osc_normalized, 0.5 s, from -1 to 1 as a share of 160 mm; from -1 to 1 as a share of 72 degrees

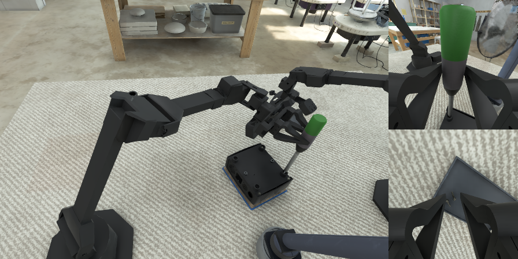R 470 -178 34, 6 4 -100, 56 -83 0, 22. L 185 -78 237, -76 -63 -17, -64 77 0, 32. Camera -121 261 625, 67 -13 -73, -14 -99 5

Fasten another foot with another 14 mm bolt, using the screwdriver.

[0.000, 0.000, 0.000, 0.000, 0.000, 0.000, 0.32, 0.005, 0.001, -0.008, -0.001, 0.003, 0.006, 0.17]
